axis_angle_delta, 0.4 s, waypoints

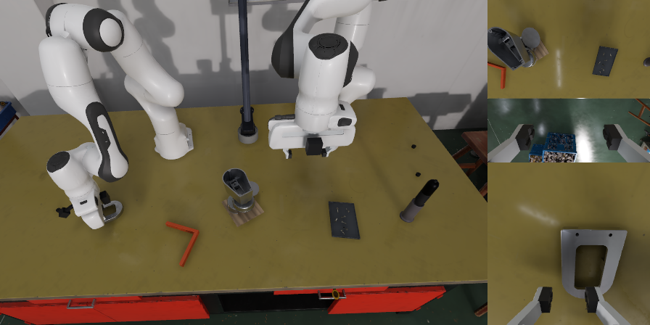R 439 -561 61, 0 0 -100, -90 -43 0, 38. L 498 148 390, 0 0 -100, 0 100 0, 80. Camera 969 -6 884, -67 -2 -74, 2 100 -4

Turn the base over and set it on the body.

right position: 0.1 0.0 -4.6; rotation: 0.05 0.03 -1.00 0.5
left position: 0.0 0.0 0.0
